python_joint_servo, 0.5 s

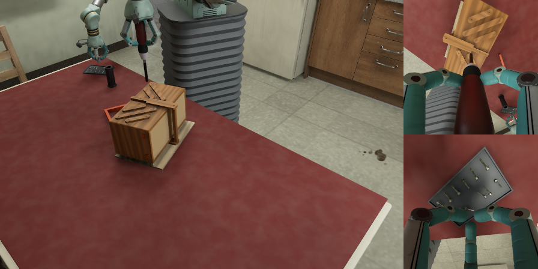R joints 80 37 -107 88 -121 80 -47, 523 -230 56, 0 -2 -100, -21 -98 2, 12, tips 0 -14 133, 12 7 132, -12 7 133. L joints 142 70 -126 94 -119 128 -16, 414 486 402, 1 0 -100, 99 16 1, 27, tips 0 24 132, 17 -11 131, -17 -11 131. Torso joints 401. Base. Camera 627 1545 835, -29 -74 -61, -93 38 -1
right.servo_j([1.405, 0.646, -1.869, 1.529, -2.106, 1.397, -0.826])
right.gripper.move(0.012)
right.move_thumb(0.000, -0.014, 0.133)
right.move_index(0.012, 0.007, 0.132)
right.move_middle(-0.012, 0.007, 0.133)
left.servo_j([2.480, 1.223, -2.198, 1.642, -2.082, 2.235, -0.276])
left.gripper.move(0.027)
left.move_thumb(0.000, 0.024, 0.132)
left.move_index(0.017, -0.011, 0.131)
left.move_middle(-0.017, -0.011, 0.131)
torso.move(0.401)
base.move(0.000, 0.000, 0.000)

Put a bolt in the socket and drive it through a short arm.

right.servo_j([1.435, 0.642, -1.908, 1.524, -2.044, 1.332, -1.250])
left.servo_j([2.482, 1.222, -2.198, 1.642, -2.083, 2.237, -0.277])
left.gripper.move(0.012)
left.move_thumb(0.000, 0.016, 0.129)
left.move_index(-0.006, -0.001, 0.110)
left.move_middle(0.005, -0.004, 0.114)
